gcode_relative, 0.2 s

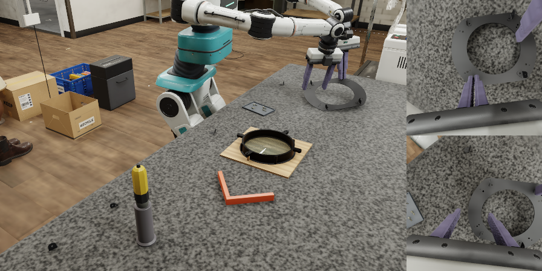R 539 -12 838, -14 16 -98, 85 52 -4, 77. L 633 154 840, 16 -5 -99, -86 -50 -12, 5. Base. Camera 679 -1491 1400, -35 80 -49, 92 40 0

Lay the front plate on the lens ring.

T1 G91 G1 X0.3 Y2.4 Z-3.1 A0.2 B-0.4 C0.0 S68.5
T2 G91 G1 X0.0 Y0.0 Z0.0 A0.0 B0.0 C0.0 S5.2
